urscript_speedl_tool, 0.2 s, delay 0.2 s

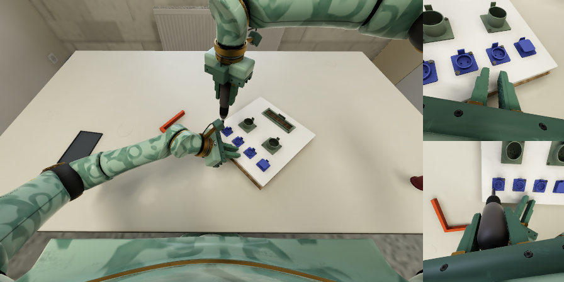R 40 313 346, 0 100 0, 82 0 -57, 34. L 83 470 247, 81 57 14, 16 0 -99, 15. Base. Head 0 58. Camera 518, 0 85 53, 100 0 0

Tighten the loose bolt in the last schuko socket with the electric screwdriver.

speedl(in_tool([0.000, 0.000, 0.000, 0.00, 0.00, 0.00]), a=5) # right
rq_move(255) # right
speedl(in_tool([0.000, 0.000, 0.000, 0.00, 0.00, 0.00]), a=5) # left
rq_move(220) # left
set_base([0.000, 0.000, 0.00])
set_head([0.00, 0.00])
